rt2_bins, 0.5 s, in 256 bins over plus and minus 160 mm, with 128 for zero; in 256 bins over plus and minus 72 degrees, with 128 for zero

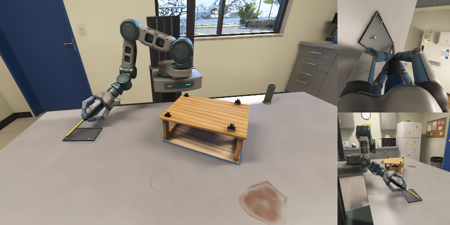R 340 -450 68, 57 -70 -42, -35 -68 65, 16, tips 0 -17 154, 18 0 155, 0 18 155, -18 0 155. Base. Camera 1024 -125 448, -86 10 -51, 14 99 -4

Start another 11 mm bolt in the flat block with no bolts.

0 135 116 163 150 147 130 253 128 128 128 128 128 129 128 128 129 128 128 128 128 128 128
